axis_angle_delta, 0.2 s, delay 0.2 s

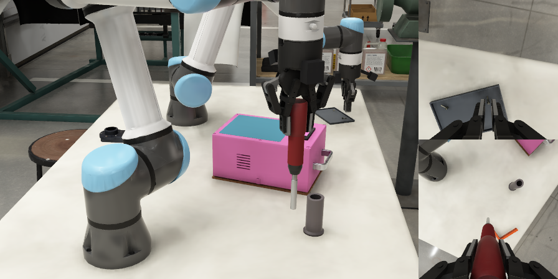R 439 -481 343, 0 0 -100, 87 49 0, 37. L 625 471 58, 2 0 -100, 17 -99 0, 10. Camera 427 -1422 690, -14 91 -38, 99 15 -2

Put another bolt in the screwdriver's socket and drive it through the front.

right position: 0.0 0.0 0.1; rotation: 1.00 0.06 -0.01 0.2; gripper: 2.7
left position: 0.0 0.0 -0.9; rotation: -0.01 0.01 1.00 3.5
